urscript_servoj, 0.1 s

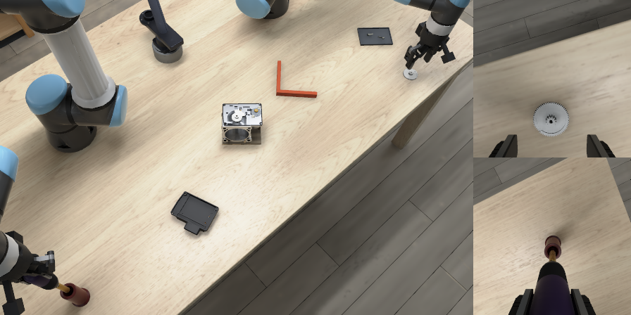R joints -44 1 98 99 90 -19, 510 -668 284, 0 1 -100, -42 -91 -1, 35. L joints -28 21 108 129 90 136, 616 557 77, 0 0 -100, -28 -96 0, 64. Camera 916 -481 1163, -34 30 -89, 66 75 0
servoj([-0.7737, 0.0201, 1.7119, 1.7275, 1.5673, -0.3371]) # right
rq_move(150) # right
servoj([-0.4812, 0.3594, 1.8818, 2.2431, 1.5622, 2.3723]) # left
rq_move(65) # left

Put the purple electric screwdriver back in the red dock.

servoj([-0.7713, 0.0223, 1.7202, 1.7385, 1.5760, -0.3346]) # right
rq_move(187) # right
